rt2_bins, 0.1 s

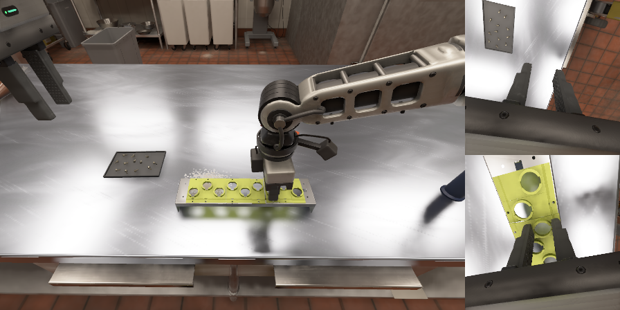R 390 -87 61, 1 -8 -100, -100 0 -1, 25. L 375 253 283, 0 0 -100, -100 0 0, 31. Base. Head 0 45. Camera 121 0 434, 71 0 -71, 0 -100 0

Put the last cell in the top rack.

0 128 128 128 128 128 128 207 128 128 128 128 128 128 184 128 128 128 128 128
